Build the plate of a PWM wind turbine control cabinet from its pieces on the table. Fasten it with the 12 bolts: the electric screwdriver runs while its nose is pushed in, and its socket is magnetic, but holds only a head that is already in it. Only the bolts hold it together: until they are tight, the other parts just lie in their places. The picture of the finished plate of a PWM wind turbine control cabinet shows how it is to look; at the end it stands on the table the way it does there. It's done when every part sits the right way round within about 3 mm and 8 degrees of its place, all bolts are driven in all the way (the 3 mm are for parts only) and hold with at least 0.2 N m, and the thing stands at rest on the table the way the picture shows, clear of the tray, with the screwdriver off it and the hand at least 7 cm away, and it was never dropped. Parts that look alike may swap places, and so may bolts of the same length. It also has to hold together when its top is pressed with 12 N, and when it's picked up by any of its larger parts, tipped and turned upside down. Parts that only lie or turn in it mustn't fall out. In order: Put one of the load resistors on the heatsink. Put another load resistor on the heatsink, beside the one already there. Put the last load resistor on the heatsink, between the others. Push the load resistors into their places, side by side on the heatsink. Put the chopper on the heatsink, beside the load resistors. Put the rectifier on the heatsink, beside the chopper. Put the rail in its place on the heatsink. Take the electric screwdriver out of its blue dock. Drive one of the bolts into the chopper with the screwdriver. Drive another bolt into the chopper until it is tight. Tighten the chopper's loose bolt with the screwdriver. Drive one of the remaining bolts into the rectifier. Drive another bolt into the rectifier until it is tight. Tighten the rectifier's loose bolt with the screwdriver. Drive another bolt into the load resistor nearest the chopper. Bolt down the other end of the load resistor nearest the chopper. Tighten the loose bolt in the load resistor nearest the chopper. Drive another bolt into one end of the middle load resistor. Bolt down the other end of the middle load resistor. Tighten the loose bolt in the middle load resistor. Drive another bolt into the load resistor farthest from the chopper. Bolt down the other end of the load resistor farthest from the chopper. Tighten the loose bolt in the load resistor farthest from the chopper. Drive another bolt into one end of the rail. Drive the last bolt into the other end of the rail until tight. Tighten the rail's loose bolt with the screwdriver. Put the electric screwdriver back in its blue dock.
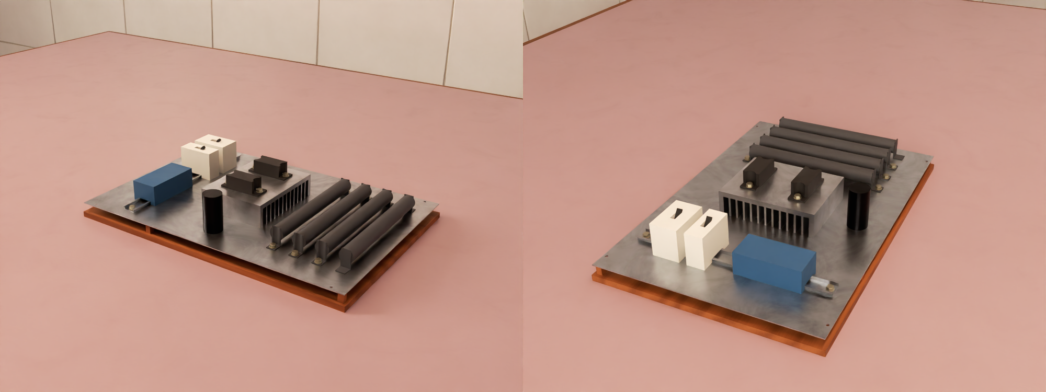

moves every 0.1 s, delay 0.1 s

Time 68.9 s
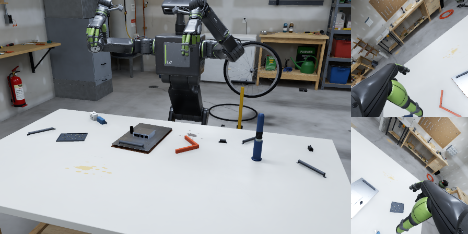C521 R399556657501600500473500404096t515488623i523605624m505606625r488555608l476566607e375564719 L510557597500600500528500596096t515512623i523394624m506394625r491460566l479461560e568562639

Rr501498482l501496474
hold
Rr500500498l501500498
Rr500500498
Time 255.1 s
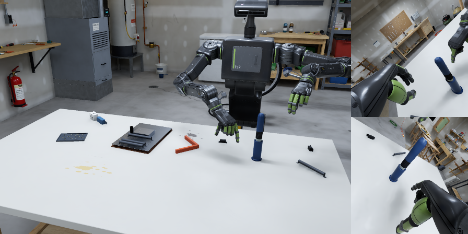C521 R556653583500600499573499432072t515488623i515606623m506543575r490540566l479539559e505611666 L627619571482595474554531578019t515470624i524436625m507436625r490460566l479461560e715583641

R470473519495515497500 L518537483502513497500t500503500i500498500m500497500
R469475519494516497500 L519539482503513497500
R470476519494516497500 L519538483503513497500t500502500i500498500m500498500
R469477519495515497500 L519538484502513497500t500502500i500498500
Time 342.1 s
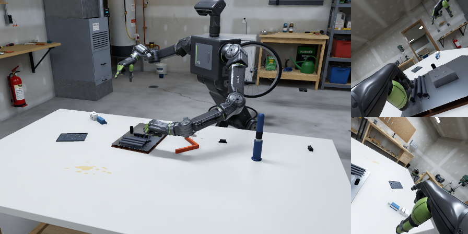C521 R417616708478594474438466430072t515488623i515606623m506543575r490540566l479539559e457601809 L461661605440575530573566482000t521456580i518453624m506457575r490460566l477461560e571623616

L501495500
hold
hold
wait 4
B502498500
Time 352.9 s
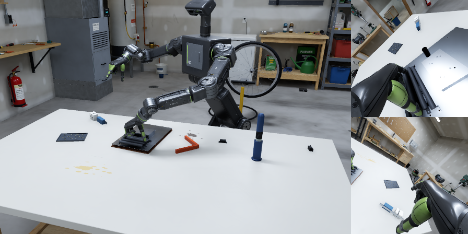C521 R404616710478594474438466429072t515488623i515606623m506543575r490540566l479539559e443601811 L444670609500600500593500462072t515512623i515395624m506457575r490460566l479461560e536602613

L506502506
L506503506
L506503507
L505501507
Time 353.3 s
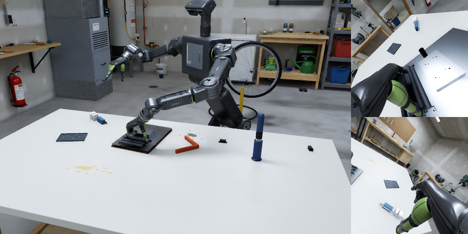C521 R404616710478594474438466429072t515488623i515606623m506543575r490540566l479539559e443601811 L446671612500600500593500463072t514512623i515394624m506457575r490460566l479461560e539603612

L505500506
L504500503
L502499502
hold
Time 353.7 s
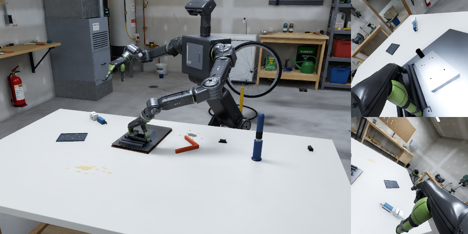C521 R404616710478594474438466429072t515488623i515606623m506543575r490540566l479539559e443601811 L447671614500600500593500463072t515513623i515394624m506457575r490460566l479461560e541603612

L501497500
L501495500
L500492501
L498489501
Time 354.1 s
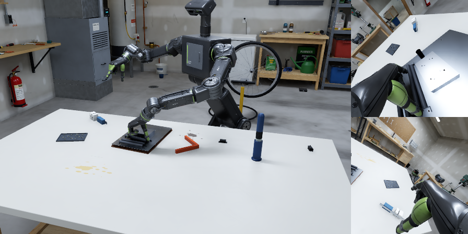C521 R404616710478594474438466429072t515488623i515606623m506543575r490540566l479539559e443601811 L447670614500600500593500462072t515512623i515394624m506457575r490460566l479461560e541603611

L498486500e496491498
L497484501
L498485501
hold
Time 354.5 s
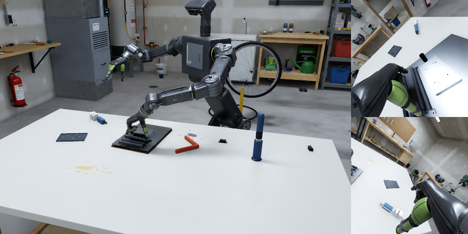C521 R404616710478594474438466429072t515488623i515606623m506543575r490540566l479539559e443601811 L446665614500600500593500462072t515512623i515394624m506457575r490460566l479461560e540599610

hold
L501499500
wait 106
L502499503
L506503512500499500500
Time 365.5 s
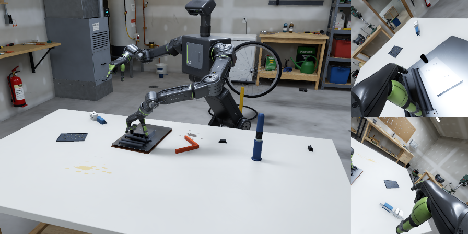C521 R404616710478594474438466429072t515488623i515606623m506543575r490540566l479539559e443601811 L446664614500600500593500462072t515512623i515394624m506457575r490460566l479461560e540598610

L509507519500498500500
L510509521
L508509519500499500500
L505509510
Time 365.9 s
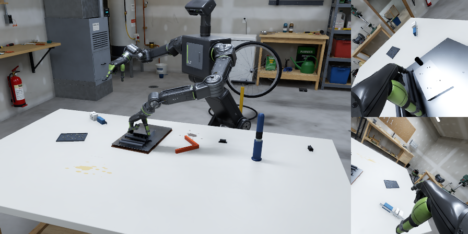C521 R404616710478594474438466429072t515488623i515606623m506543575r490540566l479539559e443601811 L448666621500600500593500464072t515512623i515394624m506457575r490460566l479461560e543599609

L502508503
L501506500
L501504500
L501502499
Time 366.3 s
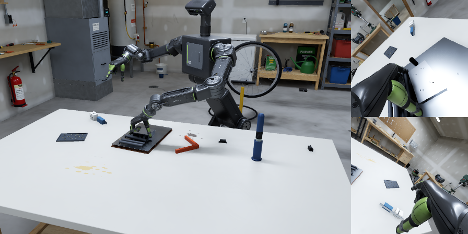C521 R404616710478594474438466429072t515488623i515606623m506543575r490540566l479539559e443601811 L449670623500600500594500465072t515512623i515394624m506457575r490460566l479461560e544601610

L501500498
L500500497
L499500496
L499500496
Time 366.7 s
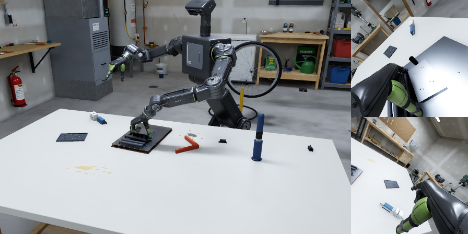C521 R404616710478594474438466429072t515488623i515606623m506543575r490540566l479539559e443601811 L449671623500600500593500464072t515512623i516394624m506457575r490460566l479461560e543601610

L500500496
L500500497
L500500498
Li499500500
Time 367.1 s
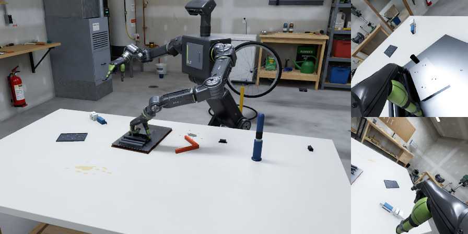C521 R404616710478594474438466429072t515488623i515606623m506543575r490540566l479539559e443601811 L449671621500600500593500464072t515512623i516394624m506457575r490460566l479461560e543602610

L501498500
L501495501
L501492500
L502490500
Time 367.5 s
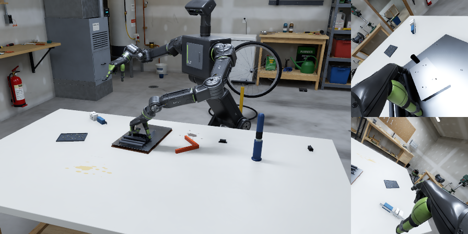C521 R404616710478594474438466429072t515488623i515606623m506543575r490540566l479539559e443601811 L448671621500600500593500464072t515512623i515394624m506457575r490460566l479461560e543602610

L502488500
L501485500
L501484500e499490497
L501490500
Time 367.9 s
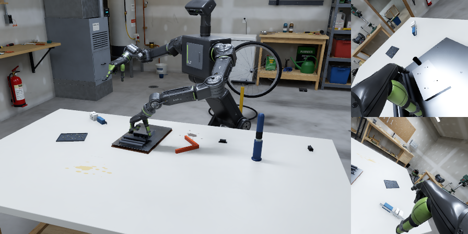C521 R404616710478594474438466429072t515488623i515606623m506543575r490540566l479539559e443601811 L449666621500600500593500464072t515512623i515394624m506457575r490460566l479461560e544600609

hold
hold
hold
hold
hold
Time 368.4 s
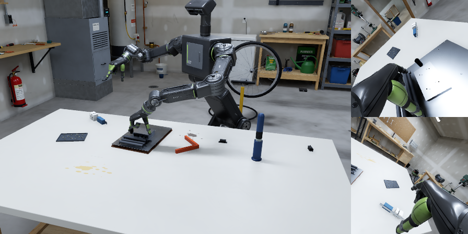C521 R404616710478594474438466429072t515488623i515606623m506543575r490540566l479539559e443600811 L449664621500600500593500465072t515512623i515394624m506457575r490460566l479461560e544597609

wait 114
Lt500492502i500508503
Lt502468498i500526505
Lt505449479i501545503
Lt505456458i502543499
Lt503477462l499500500
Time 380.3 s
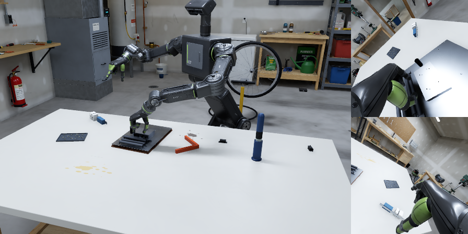C521 R404616710478594474438466429072t515488623i515606623m506543575r490540566l479539559e443600811 L449664621500600500593500465010t519468614i515430629m506457575r490460566l479461560e544598609

Lt501496480
Lt500499493i501507498
hold
Lt500500497
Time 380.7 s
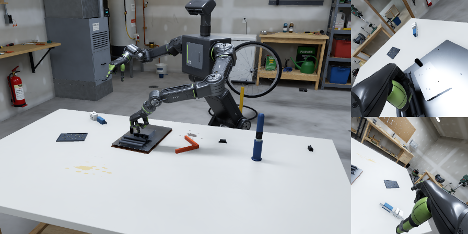C521 R404616710478594474438466429072t515488623i515606623m506543575r490540566l479539559e443600811 L449664621500600500593500465000t521455583i517450625m506457575r490460566l478461560e544598609

hold
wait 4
L496494501500499500500
L490487502501498499500
L481485503501497499500
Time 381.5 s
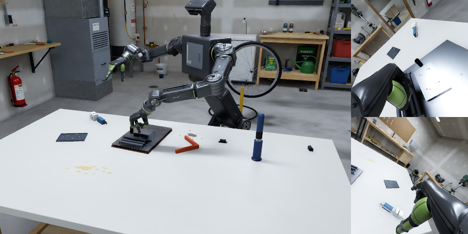C521 R404616710478594474438466429072t515488623i515606623m506543575r490540566l479539559e443600811 L448663621500600500594500465000t521456581i517452625m506457575r490460566l478461560e543597609

L472487504500496498500
L466489505500496498500
L467491505501496498500
L474496504501496499500
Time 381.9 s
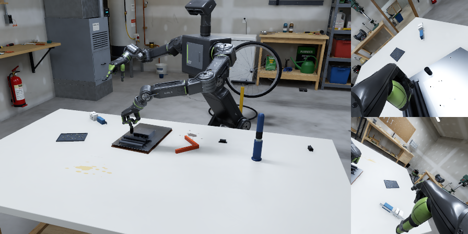C521 R404616710478594474438466429072t515488623i515606623m506543575r490540566l479539559e443600811 L436658622503600501595497470000t521456581i517452625m506457575r490460566l478461560e532595613

L482503503500497499500
L491505501
hold
L501499500
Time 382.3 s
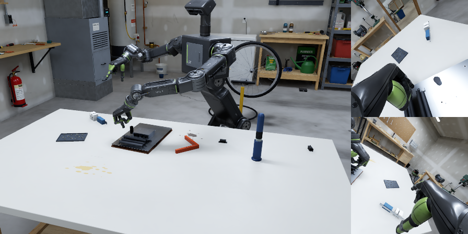C521 R404616710478594474438466429072t515488623i515606623m506543575r490540566l479539559e443600811 L427659623505600502596496474000t521456581i517452625m506457575r490460566l478461560e522596619

hold
hold
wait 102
L502501500
L504509503
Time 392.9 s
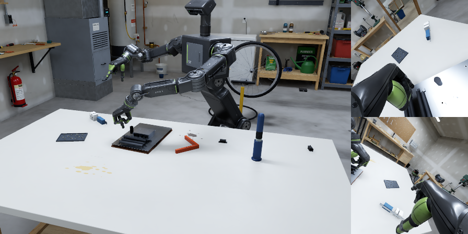C521 R404616710478594474438466429072t515488623i515606623m506543575r490540566l479539559e443600811 L427659623505600502596496474000t521456581i517452625m506457575r490460566l478461560e522596619

L506518506
L507520507
L506518507
L504513504
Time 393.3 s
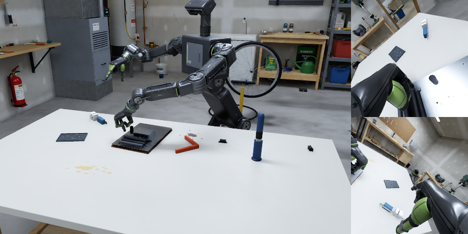C521 R404616710478594474438466429072t515488623i515606623m506543575r490540566l479539559e443600811 L429665625505600502596496474000t521456581i517452625m506457575r490460566l478461560e523599620

L502508502e498502501
L501504500
L502502500
L502500500
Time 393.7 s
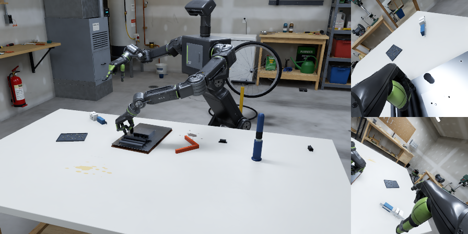C521 R404616710478594474438466429072t515488623i515606623m506543575r490540566l479539559e442601811 L430670627505600502596496474000t521456581i517452625m506457575r490460566l478461560e523601620

L502501501
hold
L502500503
L502500503
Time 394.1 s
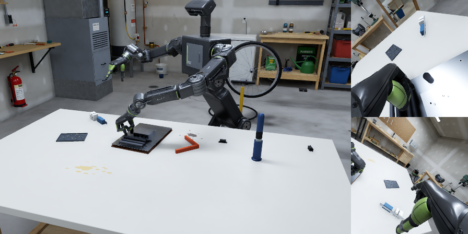C521 R404616710478594474438466429072t515488623i515606623m506543575r490540566l479539559e442601811 L430671627505600502596496474000t521456581i517452625m506457575r490460566l478461560e523601620

L502500502
L502501501
L502501501
L503501502
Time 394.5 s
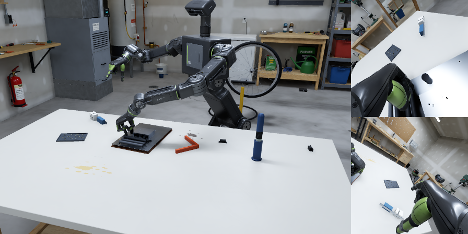C521 R404616710478594474438466429072t515488623i515606623m506543575r490540566l479539559e442601811 L430671628505600502596496474000t521456581i517452625m506457575r490460566l478461560e523602620

L503502502
L503502500
L502501500
hold
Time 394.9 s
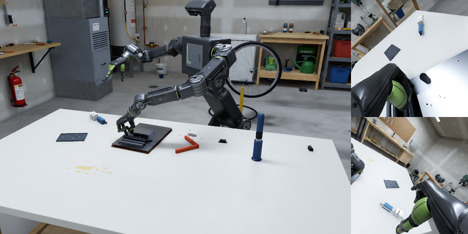C521 R404616710478594474438466429072t515488623i515606623m506543575r490540566l479539559e442601811 L430672628505600502596496474000t521456581i517452625m506457575r490460566l478461560e524602620

hold
L501498501
L501496501
L501495500
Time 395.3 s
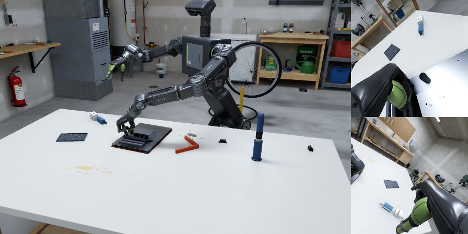C521 R404616710478594474438466429072t515488623i515606623m506543575r490540566l479539559e442601811 L431673629505600502596496474000t521456581i517452625m506457575r490460566l478461560e524602620

L501494499
L501491500
L501487501
L500483501
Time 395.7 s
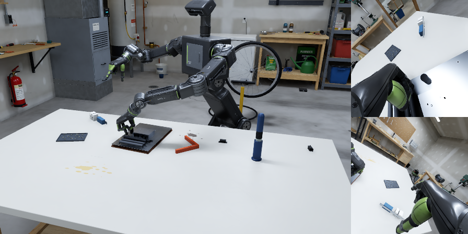C521 R404616710478594474438466429072t515488623i515606623m506543575r490540566l479539559e442601811 L430670629505600502596496474000t521456581i517452625m506457575r490460566l478461560e524601620

L499481501
L500487501
L501494500
hold
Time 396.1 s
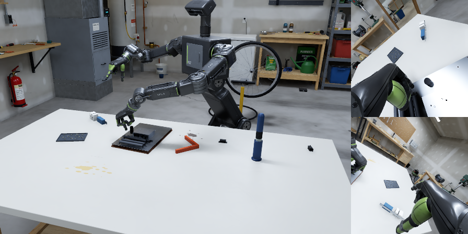C521 R404616710478594474438466429072t515488623i515606623m506543575r490540566l479539559e442601811 L430664629505600502596496474000t521456581i517452625m506457575r490460566l478461560e524598618

hold
hold
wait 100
Lt500500506i499493502
Lt498507527i497475505
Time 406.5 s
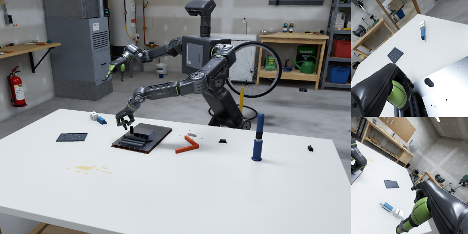C521 R404616710478594474438466429072t515488623i515606623m506543575r490540566l479539559e442601811 L430664629505600502596496474000t521456581i517452625m506457575r490460566l478461560e524598618

Lt496530542i498461503
Lt495548534i499454497l501500500
Lt496548514i500466495
Lt499527501
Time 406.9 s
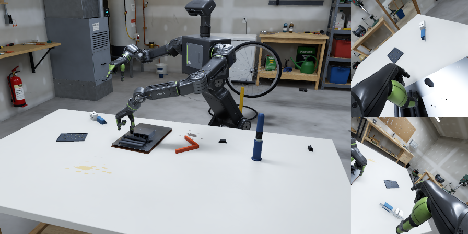C521 R404616710478594474438466429072t515488623i515606623m506543575r490540566l479539559e442601811 L430664629505600502596496474046t516492625i515405627m506457575r490460566l478461560e524598618

Lt500512498
Lt500504499
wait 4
L503499500
L512501499500501501500
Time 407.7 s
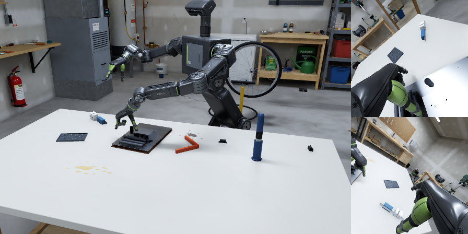C521 R404616710478594474438466429072t515488623i515606623m506543575r490540566l479539559e442601811 L430664629505600502596496474071t515512623i515394624m506457575r490460566l478461560e524598618

L524502496500503502500
L534503494499504503500
L539503493499505503500e535498482
L536503494500505502500
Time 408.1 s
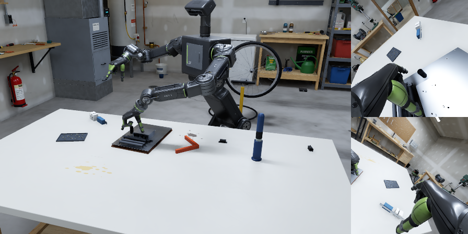C521 R404616710478594474438466429072t515488623i515606623m506543575r490540566l479539559e442601811 L441665627502600501595499470071t515512623i515394624m506457575r490460566l478461560e534599613

L528504495500504501500
L516507498
L506508499500501500500
L502507500
